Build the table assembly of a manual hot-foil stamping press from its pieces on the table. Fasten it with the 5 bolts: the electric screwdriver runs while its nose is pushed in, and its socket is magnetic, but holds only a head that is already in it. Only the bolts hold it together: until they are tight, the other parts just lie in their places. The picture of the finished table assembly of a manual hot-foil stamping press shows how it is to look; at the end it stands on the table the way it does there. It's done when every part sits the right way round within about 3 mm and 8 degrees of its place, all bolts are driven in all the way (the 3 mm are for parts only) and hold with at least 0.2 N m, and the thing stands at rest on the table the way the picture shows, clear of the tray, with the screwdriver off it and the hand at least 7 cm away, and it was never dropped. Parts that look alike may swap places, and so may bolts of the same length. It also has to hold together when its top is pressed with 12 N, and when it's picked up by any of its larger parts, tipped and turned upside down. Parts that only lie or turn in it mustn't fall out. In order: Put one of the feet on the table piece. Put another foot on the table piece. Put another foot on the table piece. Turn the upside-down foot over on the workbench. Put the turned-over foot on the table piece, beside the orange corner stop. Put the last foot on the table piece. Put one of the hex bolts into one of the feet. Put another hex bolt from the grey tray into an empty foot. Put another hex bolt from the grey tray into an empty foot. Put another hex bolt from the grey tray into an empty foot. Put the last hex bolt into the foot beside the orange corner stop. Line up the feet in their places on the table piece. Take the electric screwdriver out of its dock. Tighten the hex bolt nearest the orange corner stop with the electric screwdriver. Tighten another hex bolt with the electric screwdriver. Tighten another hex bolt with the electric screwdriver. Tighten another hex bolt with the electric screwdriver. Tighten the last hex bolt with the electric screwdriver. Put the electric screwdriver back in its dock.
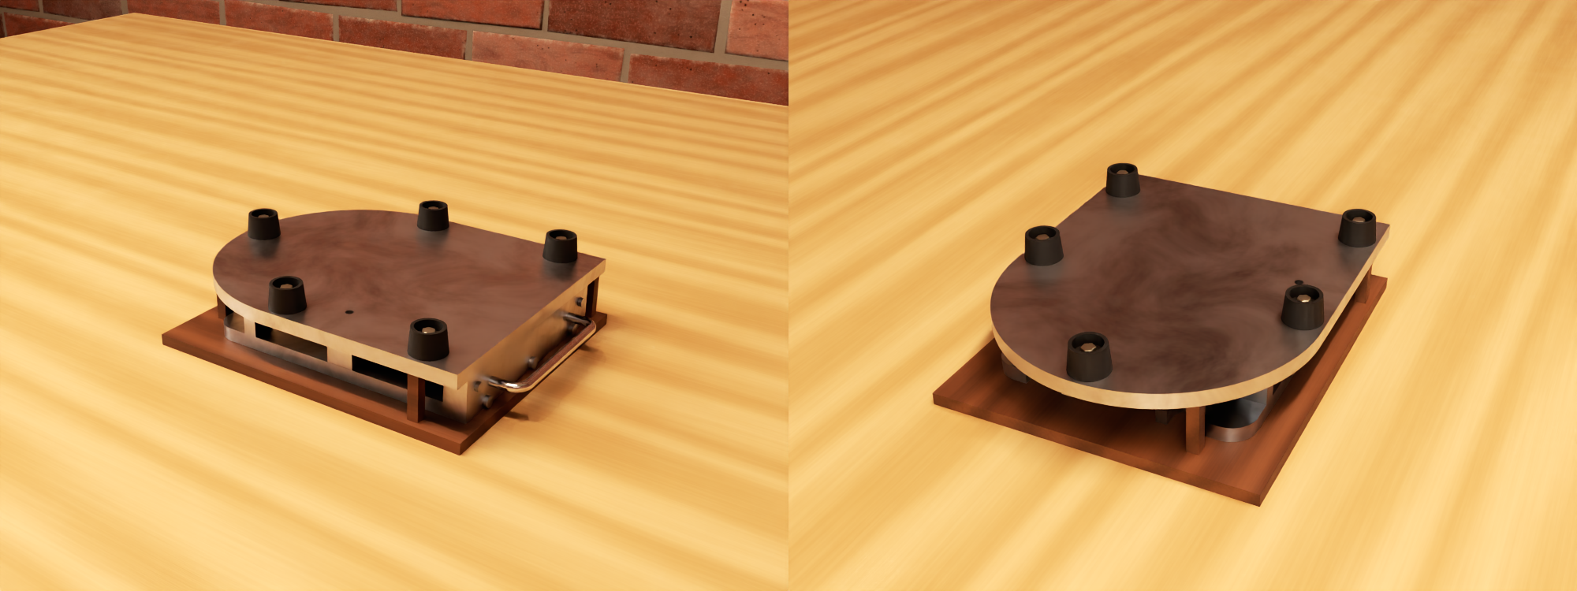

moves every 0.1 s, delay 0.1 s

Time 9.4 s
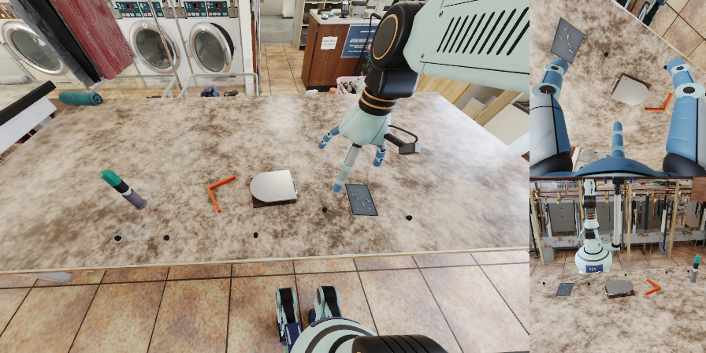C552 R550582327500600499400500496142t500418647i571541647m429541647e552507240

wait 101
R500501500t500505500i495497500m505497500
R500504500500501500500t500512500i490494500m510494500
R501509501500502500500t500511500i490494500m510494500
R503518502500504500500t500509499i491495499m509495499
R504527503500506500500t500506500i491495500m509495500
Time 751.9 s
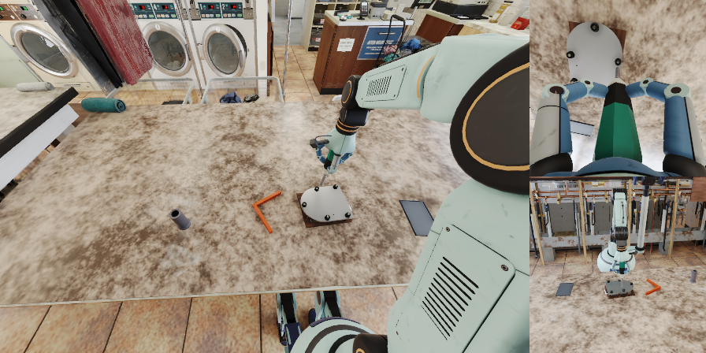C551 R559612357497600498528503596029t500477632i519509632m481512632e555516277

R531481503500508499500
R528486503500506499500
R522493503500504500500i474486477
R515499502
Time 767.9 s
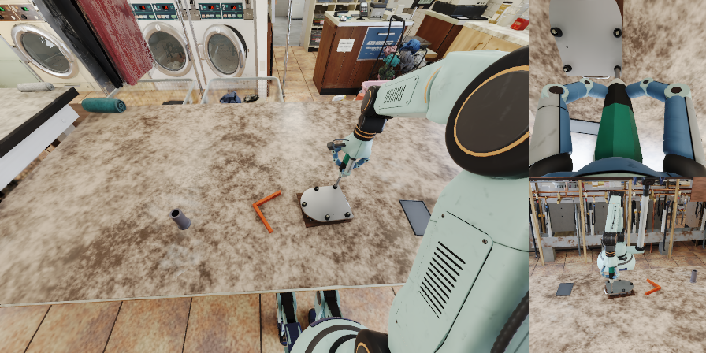C551 R573621359497600498538503592029t500477631i519509632m481512631e559520284

hold
hold
hold
hold
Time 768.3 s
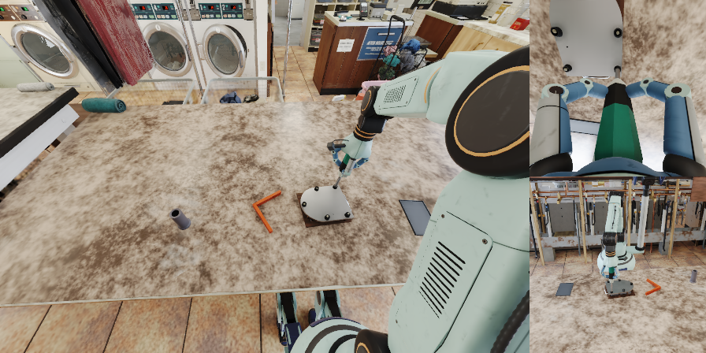C551 R573621359497600498538503592029t500477631i519509632m481512631e559520284

hold
hold
hold
hold
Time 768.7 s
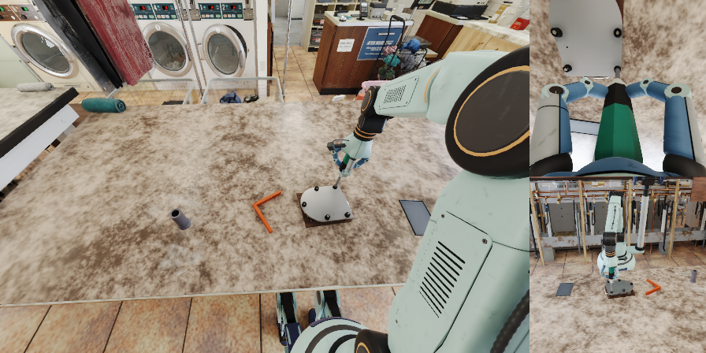C551 R573621359497600498538503592029t500477631i519509632m481512631e559520284

R499511500
R500504499
R501495499
R501487499
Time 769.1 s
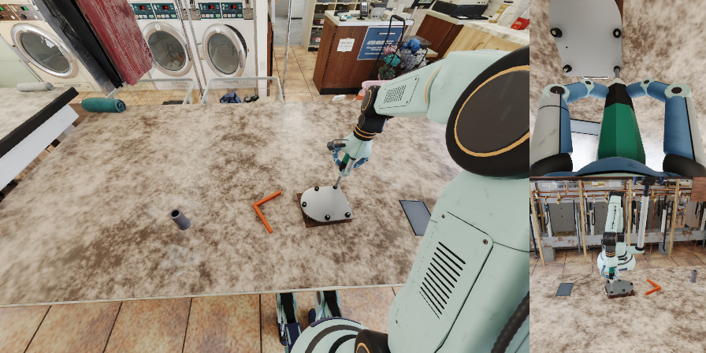C551 R573620359497600498538503592028t500478632i520510632m481512631e559520283

R501484499i474486478
R500487500m523486480
R500495500
hold
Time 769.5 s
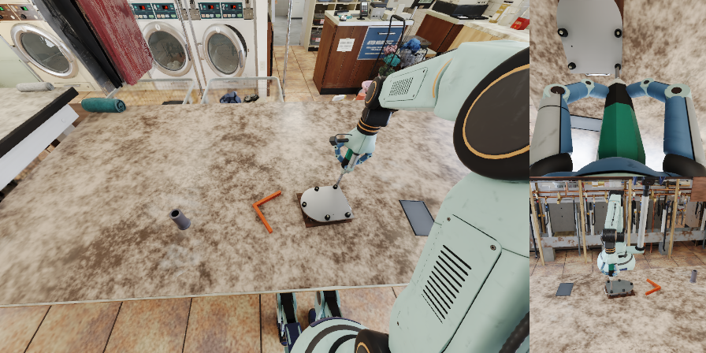C551 R573616358497600497538504592028t500478632i519510633m481512632e558519281

hold
hold
hold
hold
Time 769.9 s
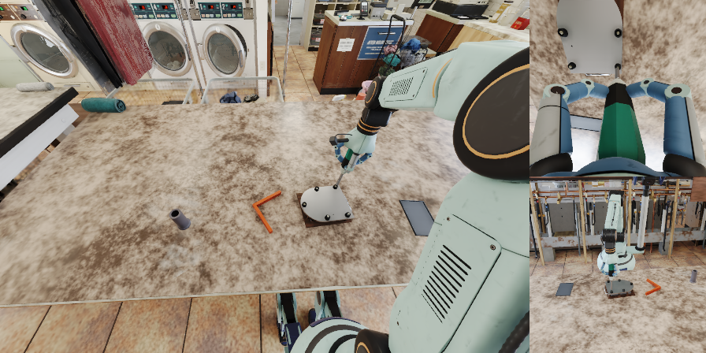C551 R573616358497600497538504592028t500478632i519510633m481512632e558519281

hold
hold
hold
hold
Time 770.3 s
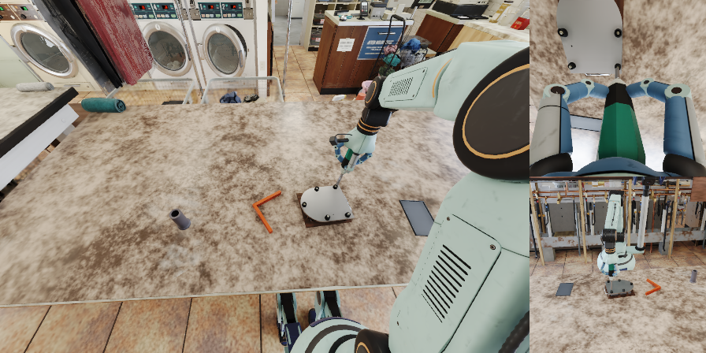C551 R573616358497600497538504592028t500478632i519510633m481512632e558519281

hold
hold
hold
hold
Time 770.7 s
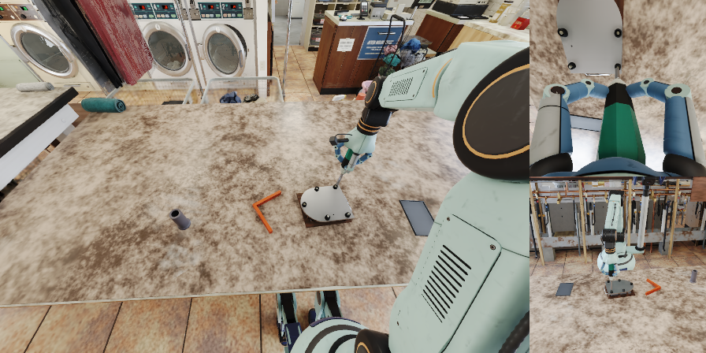C551 R573616358497600497538504592028t500478632i519510633m481512632e558519281

hold
hold
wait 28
R500498499
R501497495500501500500
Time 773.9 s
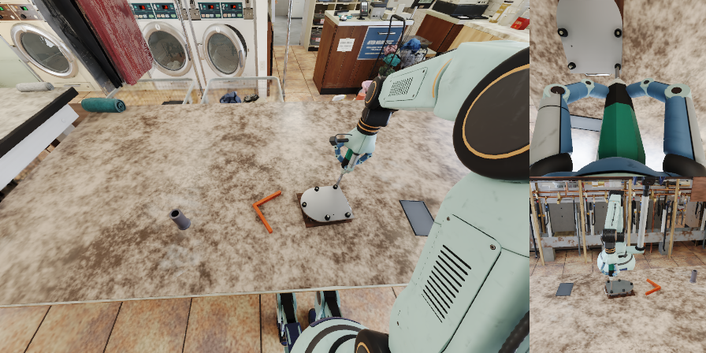C551 R573616358497600497538504592028t500478632i519510633m481512632e558519281

R502496490
R503493482500503500500
R505490474500504500500
R507486466500505500500
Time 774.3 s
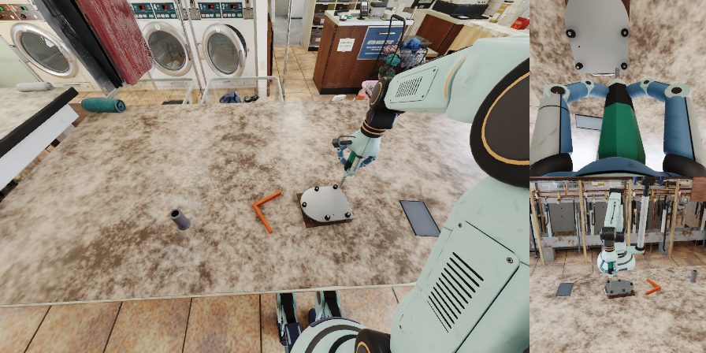C551 R574613351497600498542503591028t500478632i519510633m481512632e558515274

R508485461500506500500
R508486461499506500500
R506489464499505500500
R505494471499503500500
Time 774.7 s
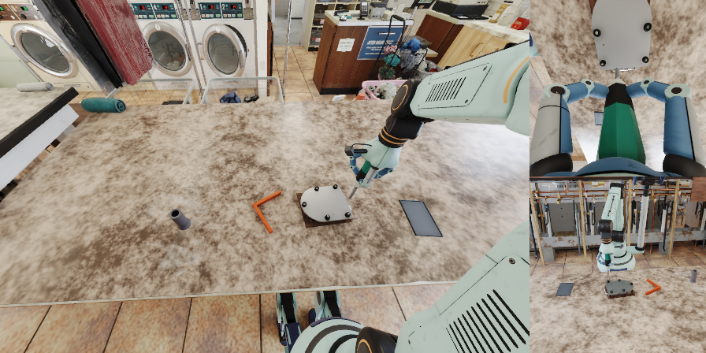C551 R577608335497600498549503587028t500478632i519510633m481512632e555509260

R504498478m524487480
R503501486499501500500
R502501491
R501501494
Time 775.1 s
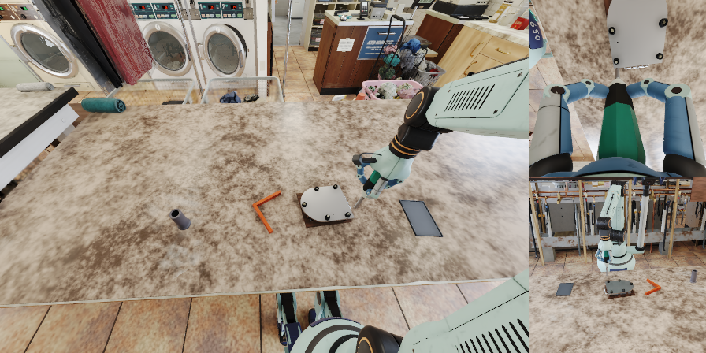C551 R579608327496600498551504586028t500478632i519510633m481512632e554508255

R501500497
hold
hold
hold
hold
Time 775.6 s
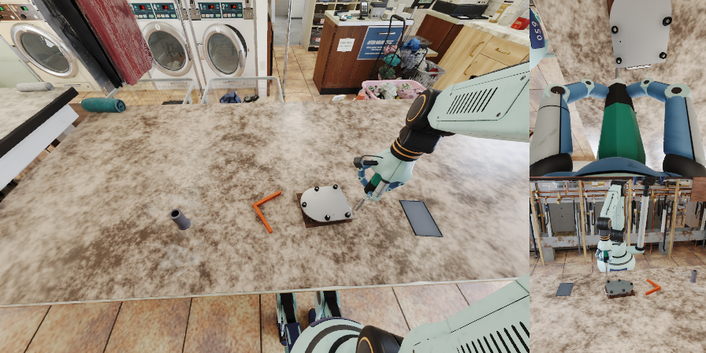C551 R579609327496600497551504586028t500478632i520510633m481512632e553508255

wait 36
Ri474485478
hold
hold
hold
hold
hold
hold
hold
hold
hold
R499500499
R498502499501500500500
R496505500
R493509500
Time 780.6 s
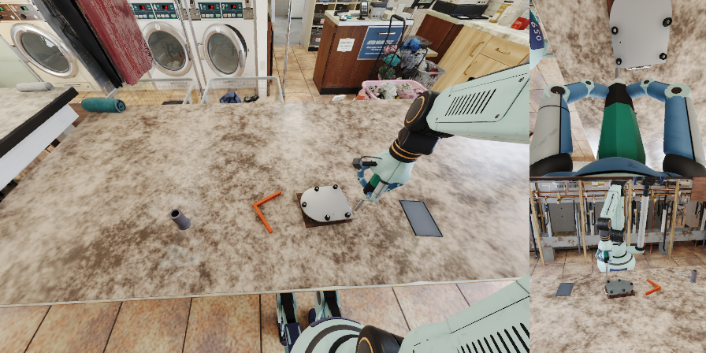C551 R578610326496600498551503586028t500478632i520510633m481512632e553508255

R491511500501500500500
R492509500
R495506500
R497503500
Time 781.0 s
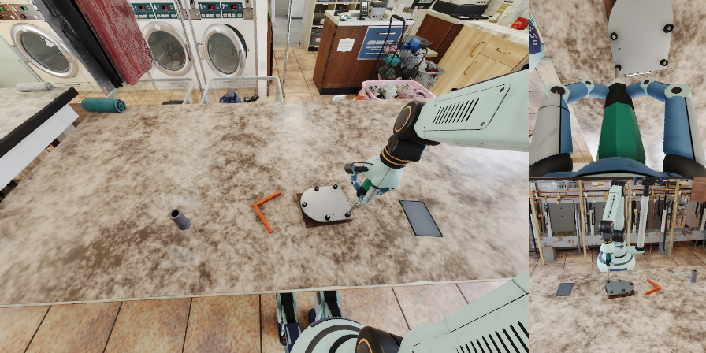C551 R575614327497600499551503586028t500478632i520510633m481512632e553508256

hold
hold
hold
R500500500
hold
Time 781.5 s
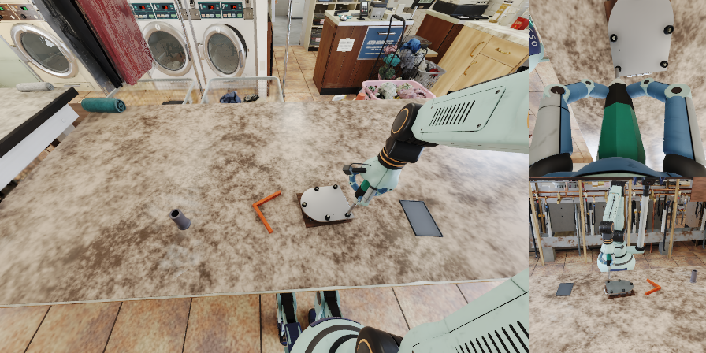C551 R575615327496600499551503586028t500478632i520510633m481512632e553508256

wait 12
R499499500
R496499501
R494501502
R494503503501500500500
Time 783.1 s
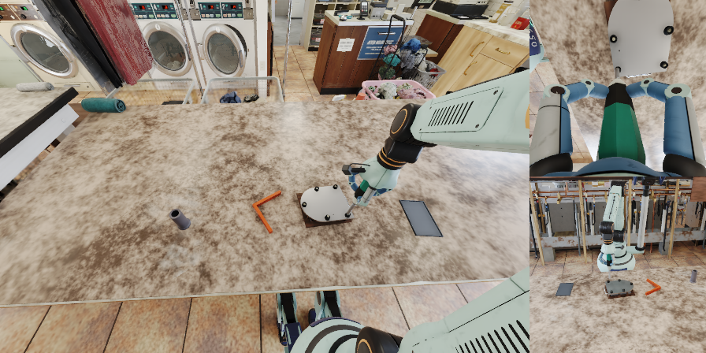C551 R573615327496600499551503586028t500478632i520510633m481512632e553508256

R496506502
R498508500
R499508499
R500506500
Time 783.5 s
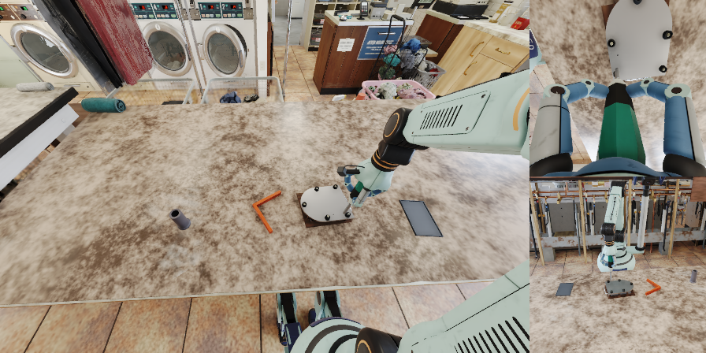C551 R572619327496600499551502586028t500478632i520510633m481512632e554508257

R501505500
R501503500
R501501500
R501500499
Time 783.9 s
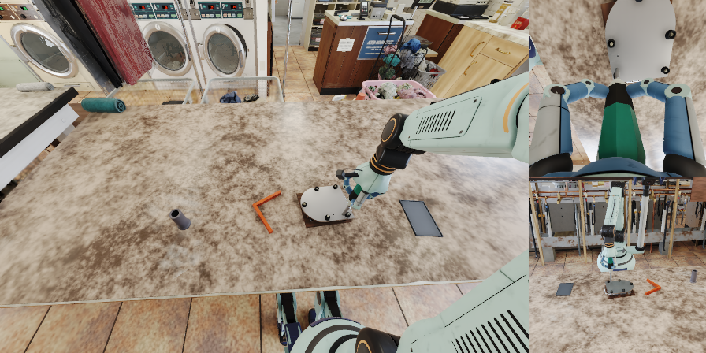C551 R572621327496600500551502586028t500478632i520510633m481512632e554509259

hold
R501499500
R502499500
hold
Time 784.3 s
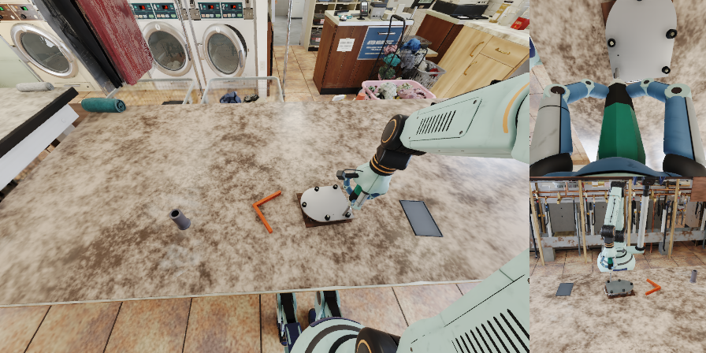C551 R573621327496600500551502586028t500478632i520510633m481512632e554509259

R501499500
R501499500
R501499499
R501498499
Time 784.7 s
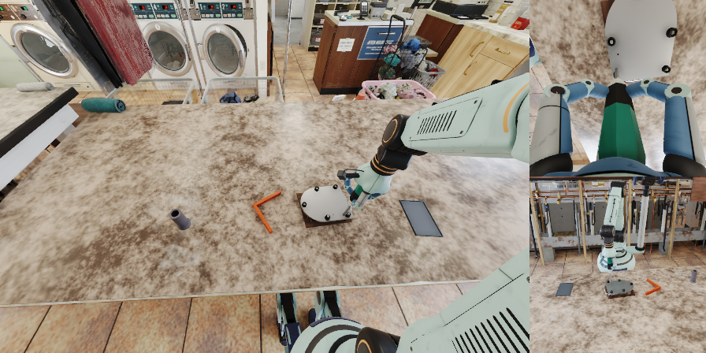C551 R573621327496600500551502586028t500478632i520510633m481512632e554509259

hold
hold
hold
hold
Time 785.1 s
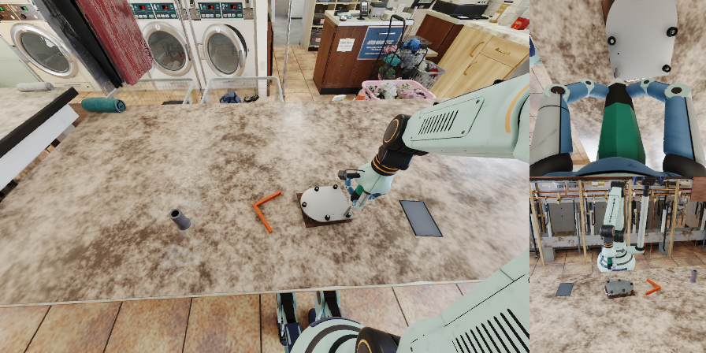C551 R573621327496600500551502586028t500478632i520510633m481512632e554509258

hold
hold
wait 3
R500498500
R499496500
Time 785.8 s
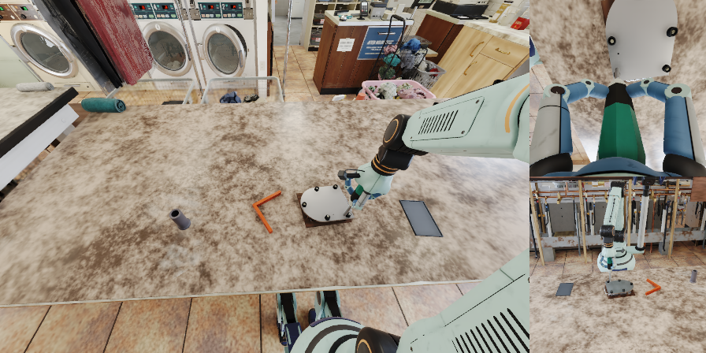C551 R573621327496600500551502586028t500478632i520510633m481512632e554509258

R499492500
R500488500
R501487500
R503489500
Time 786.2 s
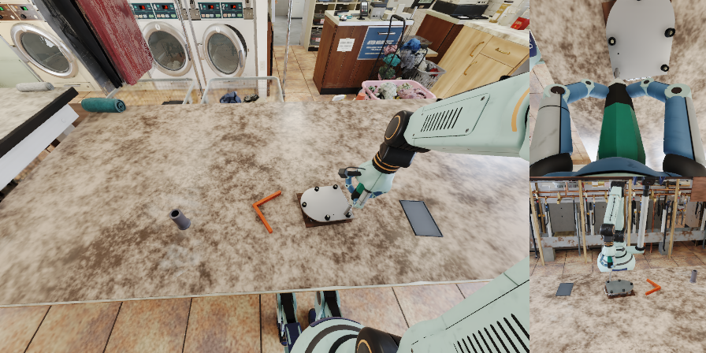C551 R573617327496600500551502586028t500478632i520510633m481512632e554508256

R506493499
R510497498
R510499498
R508499499
